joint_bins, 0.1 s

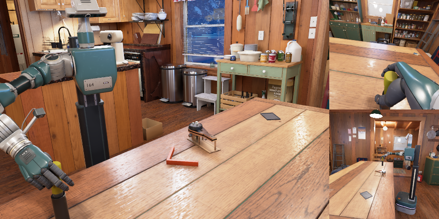R joints 63 54 -64 75 101 -44 7, 671 -228 149, 0 54 -84, 99 14 9, 51, tips 15 11 125, 24 77 126, 6 76 125, -10 40 65, -21 39 59. Torso joints 654. Base. Camera 1394 -251 558, -86 41 -30, 44 90 -4

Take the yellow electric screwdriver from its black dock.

128 128 128 128 128 128 128 115 128 130 128 128 127 128 128 127 128 128 128 128 128 128 128 128 128 128 128
